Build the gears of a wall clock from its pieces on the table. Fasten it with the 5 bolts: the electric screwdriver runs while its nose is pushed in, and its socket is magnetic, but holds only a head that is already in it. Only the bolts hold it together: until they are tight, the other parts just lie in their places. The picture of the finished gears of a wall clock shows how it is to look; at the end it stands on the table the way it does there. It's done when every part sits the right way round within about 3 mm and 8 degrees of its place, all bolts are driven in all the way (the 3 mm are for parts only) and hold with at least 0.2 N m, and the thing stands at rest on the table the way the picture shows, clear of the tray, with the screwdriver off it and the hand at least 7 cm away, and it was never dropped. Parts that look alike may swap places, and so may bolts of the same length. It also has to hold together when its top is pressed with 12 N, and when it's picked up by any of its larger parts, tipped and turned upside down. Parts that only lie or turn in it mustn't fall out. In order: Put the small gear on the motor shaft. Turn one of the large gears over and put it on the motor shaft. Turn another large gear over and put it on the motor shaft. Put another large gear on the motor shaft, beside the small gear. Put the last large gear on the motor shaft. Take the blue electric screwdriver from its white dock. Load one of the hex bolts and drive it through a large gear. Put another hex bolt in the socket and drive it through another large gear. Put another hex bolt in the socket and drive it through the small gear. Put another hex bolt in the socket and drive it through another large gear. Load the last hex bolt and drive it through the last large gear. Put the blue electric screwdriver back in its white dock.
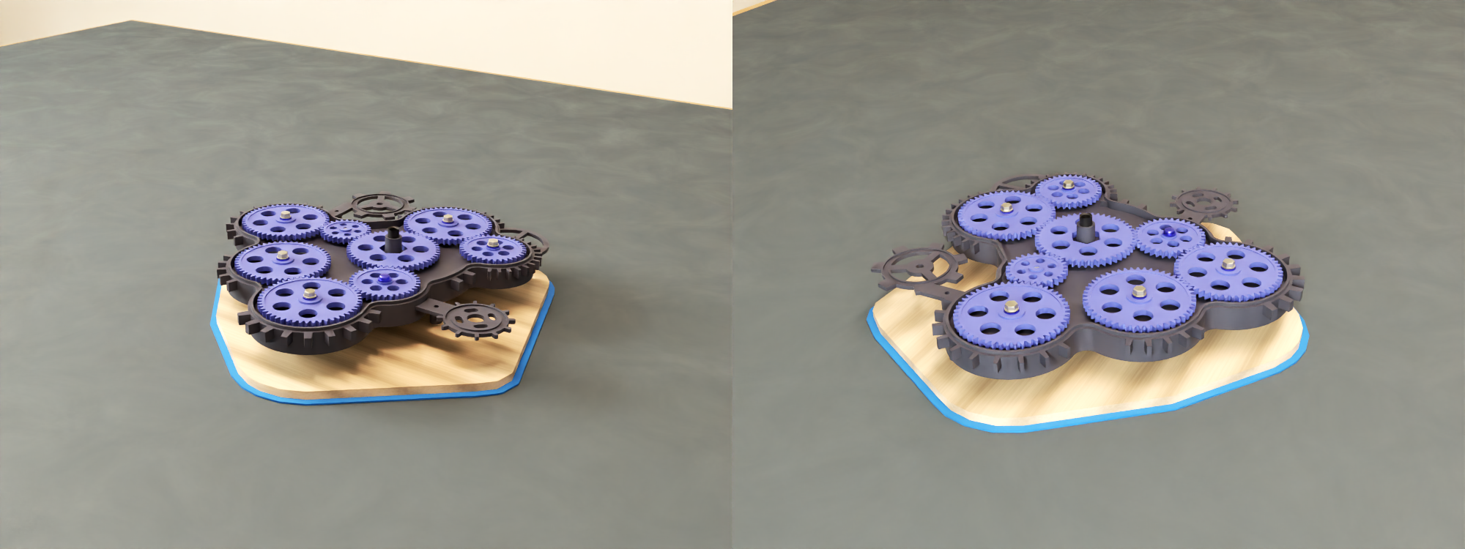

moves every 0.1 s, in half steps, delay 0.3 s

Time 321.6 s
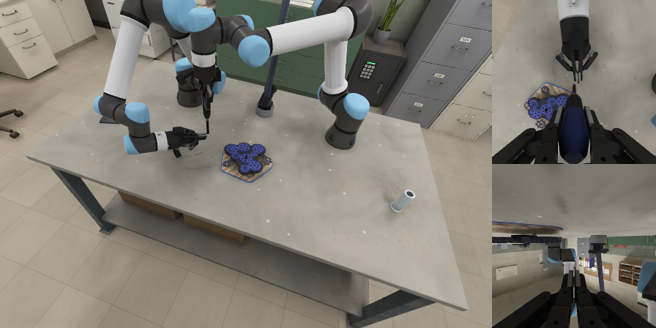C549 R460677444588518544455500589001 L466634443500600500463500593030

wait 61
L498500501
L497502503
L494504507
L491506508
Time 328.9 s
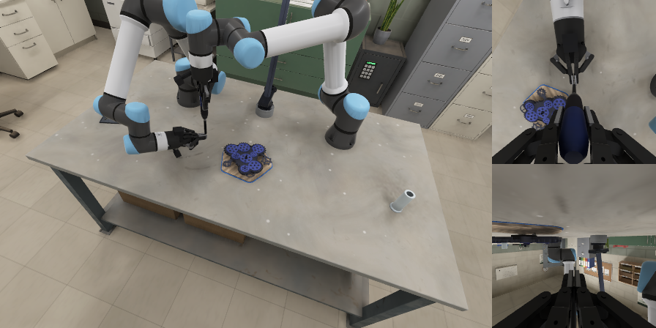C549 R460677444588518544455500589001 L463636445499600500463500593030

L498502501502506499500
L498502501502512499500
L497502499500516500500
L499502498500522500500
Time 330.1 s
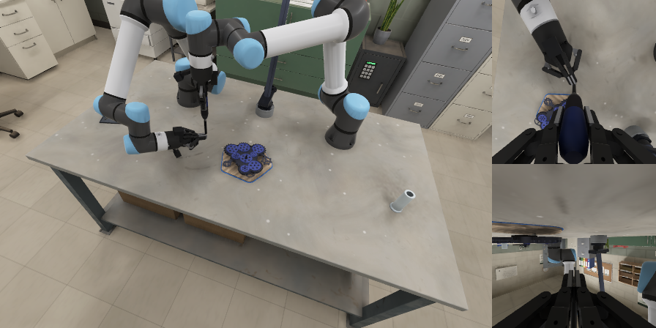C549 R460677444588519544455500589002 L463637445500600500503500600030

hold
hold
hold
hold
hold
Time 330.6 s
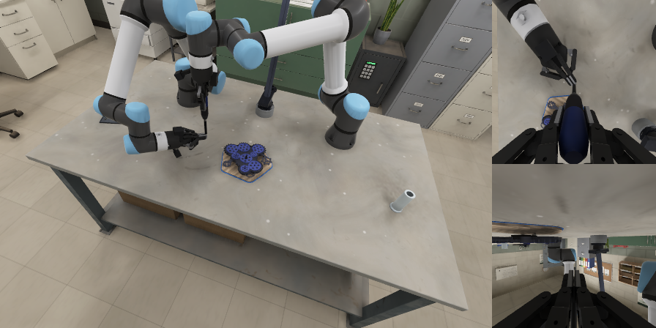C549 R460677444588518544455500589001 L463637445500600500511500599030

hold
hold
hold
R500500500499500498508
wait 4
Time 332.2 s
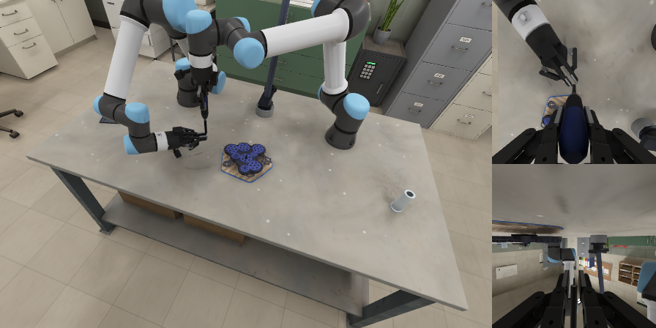C549 R460677444588518544455500589014 L463636445500600501510499599030

hold
hold
hold
hold
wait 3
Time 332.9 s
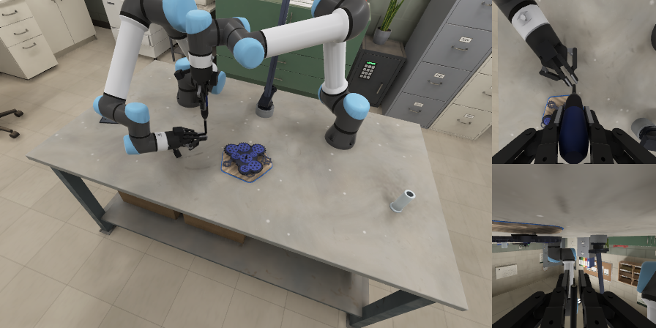C549 R460677444588518544455500589014 L463636445500600501510499599030

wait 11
R497500499 L503498501
R492500497 L507496501
R481500495498500501495 L515496500500496500500
R465500495494500502500 L526496495500490500500
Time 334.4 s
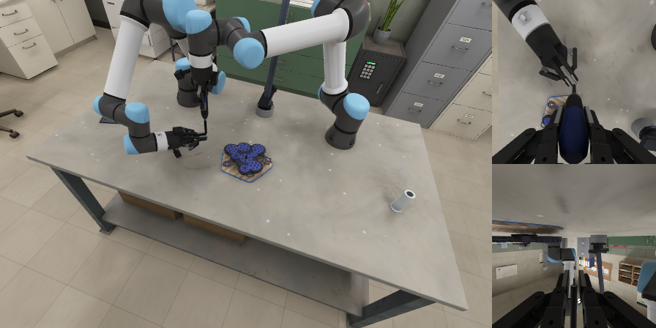C549 R460677444588518544455500589014 L463636445500600501510499599030

R448502501489502505500 L535498485500484500500
R435502511481502506500 L543500475500476500500
R425502519475502509500 L547504467500470500500
R418500527471502513500 L549504461500466500500
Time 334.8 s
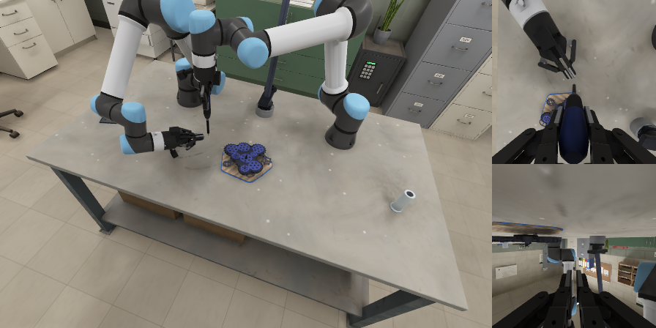C549 R454677443588520543455503589008 L468636444500600500505500600030

R414502533470500515500 L550508459502466499500
R411502536469500518500 L549506457500466500500
R410502534469500520500 L548506460499466498500
R408502535470500522500 L548506460499466498500
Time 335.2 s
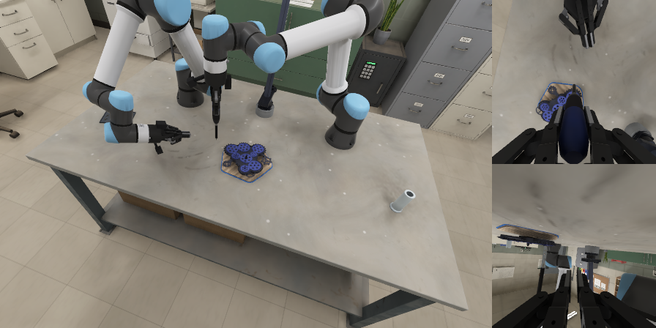C549 R440678447587532537457515589008 L477637438499600501485499599030

R407502536473500523500 L547508458499464498500
R408502535475500524500 L547506458499466498500
R407502536476498526500 L550506459500466500500
R407502536477498527500 L550508459500466500500
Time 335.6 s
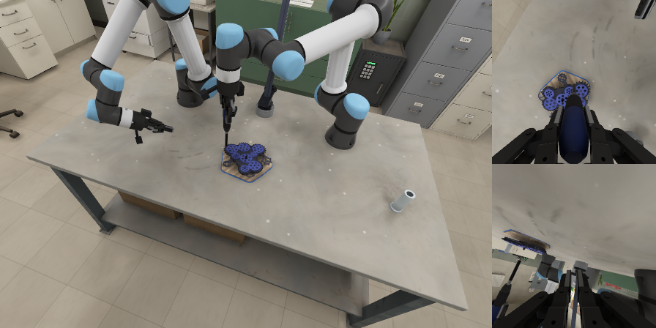C549 R417678456581553525454530584008 L489639427499600501456499590030

R407502536480498528500 L546510460499466498500
R405502537480498530500 L542512462499468498500
R407502536483500531500 L535516470500476500500
R407502536486500532500 L524520479500484500500
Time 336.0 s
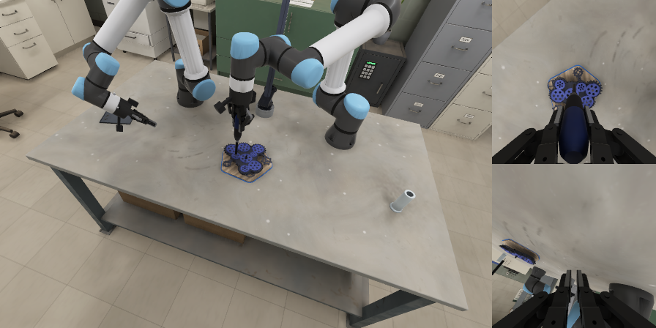C549 R399679463571569515449536578008 L498641419499600501437499578030

R404502535488500532500 L514520487499490498500
R404502535492500532500 L507514495
R407500536493500534500 L502510499498498501500
R405500537495500535500 L500504500
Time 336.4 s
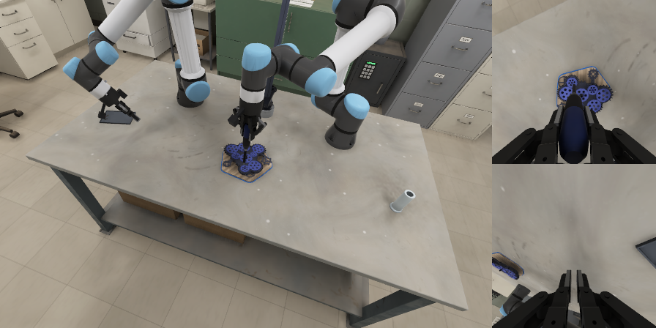C549 R378679471554584504442534574008 L506645412499600501423499564030

R403502538497500534500 L500500500500500500500
R407504536499500533500
R408512535502502534500
R416524532503502532500
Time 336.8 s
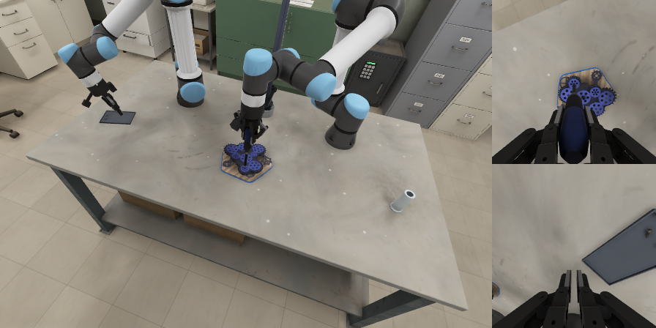C549 R357679479533594499435524572008 L507647412499600500421500562030

R429532527503502527500
R446538521502502521500
R462536514502502514500
R479526507501502508500
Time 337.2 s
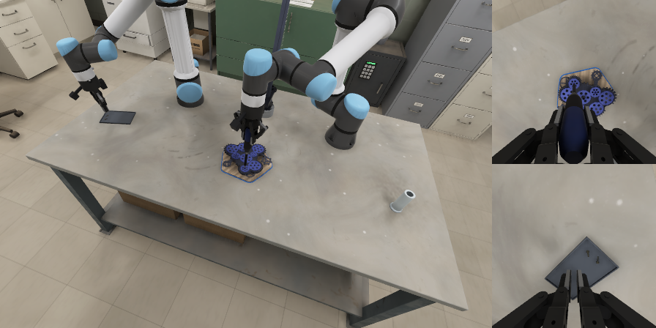C549 R335683488509600499432507573008 L507647412499600500422499562030

R492514501502500506500
L500498500
hold
hold
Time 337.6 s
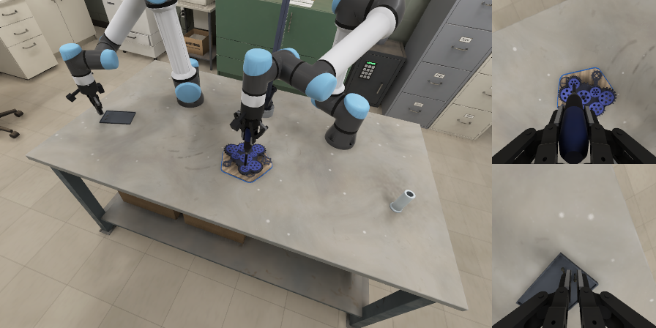C549 R328689490501600500433501574008 L507647412499600500422500562030

R500500500
hold
hold
hold
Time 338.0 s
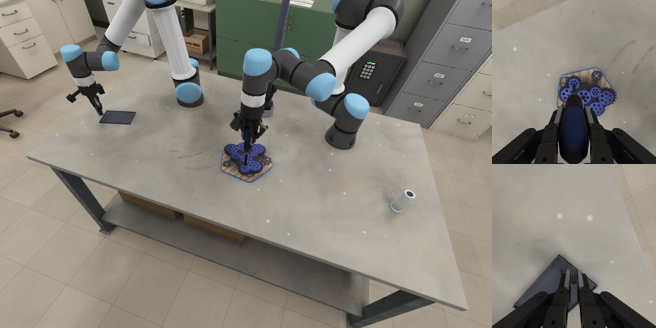C549 R328690490500600501432499574008 L507647412499600500422500562030

hold
hold
hold
hold
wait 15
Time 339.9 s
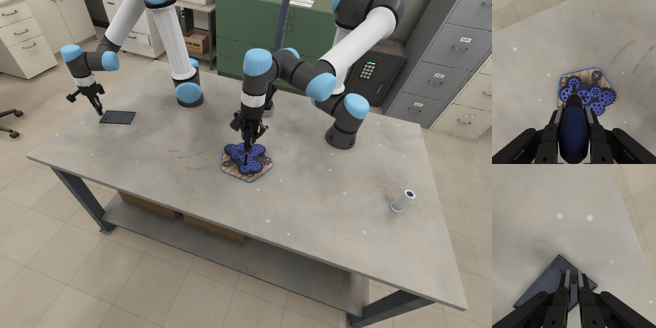C549 R328690490500600501432499574008 L507647412499600500422500562030

hold
hold
hold
hold
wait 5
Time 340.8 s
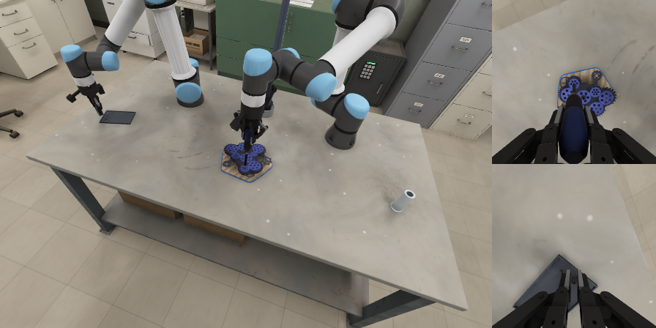C549 R328690490500600501432499574008 L507647412499600500422500562030

hold
hold
hold
hold
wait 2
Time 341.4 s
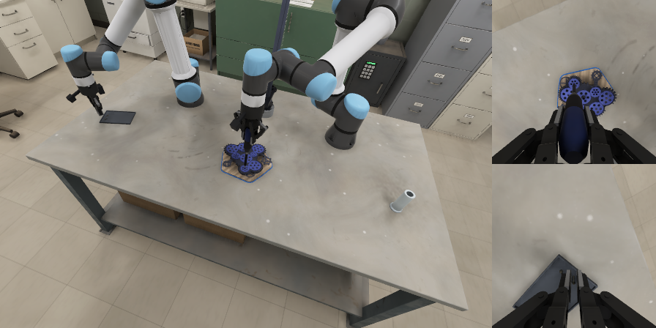C549 R328690490500600501432499574008 L507647412499600500422500562030

R500500500496500502500
R503500501495500504500 L500500500
R503502503491500510500 L500504500
R504502505485500515500 L500506500
R507504506480500520500 L500506500
R507504506478500525500 L500506500
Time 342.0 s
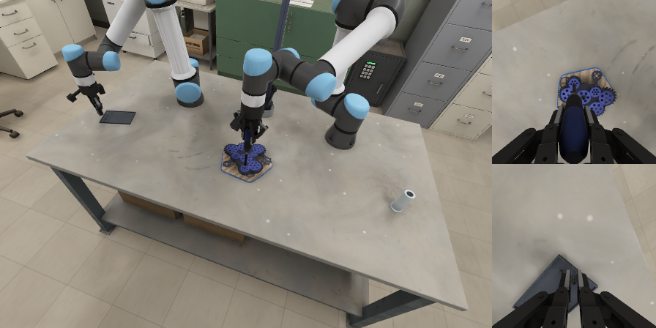C549 R328690490497600498432500574008 L507647412499600500422500562030

R507504506476500526500 L500506500
R508504508476500526500 L502504499
R508506508476500526500
R507508506478500525500 L500498500
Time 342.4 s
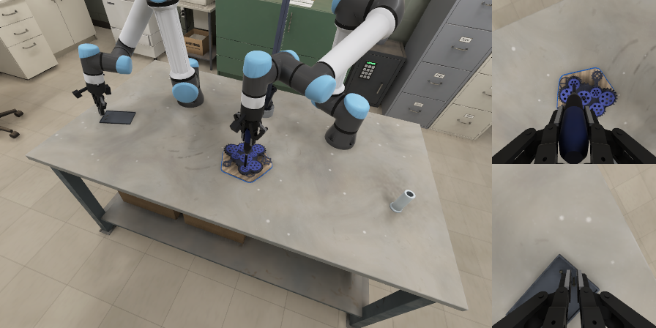C549 R329690491484598485432500574008 L507649412499600500422499562030

R507508506481500521500
R504510505484498518500
R502512504488498512500
R501512502494500507500
